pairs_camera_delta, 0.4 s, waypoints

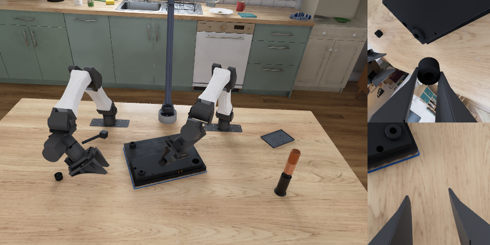R -293 169 1002, 53 77 35, 12 34 -93, 50. L -69 144 1035, -75 62 22, 58 78 -24, 28. Camera 850, 5 -81 -58

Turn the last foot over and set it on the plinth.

R: position x=-83 y=+11 z=+29 rotation rx=-0.4 ry=-14.0 rz=+21.4 grip=+1 | L: position x=+66 y=-9 z=+54 rotation rx=+8.6 ry=+11.0 rz=-22.5 grip=-3
